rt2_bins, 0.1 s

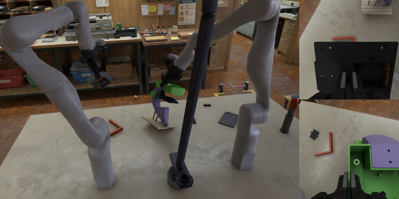R 438 -20 278, 23 54 -81, 45 -80 -41, 2. L 396 330 390, 9 -13 -99, -85 -53 0, 7. Camera -644 199 813, 86 -11 -50, -14 -99 -3

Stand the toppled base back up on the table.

0 125 135 128 122 125 128 255 128 128 128 128 128 128 254
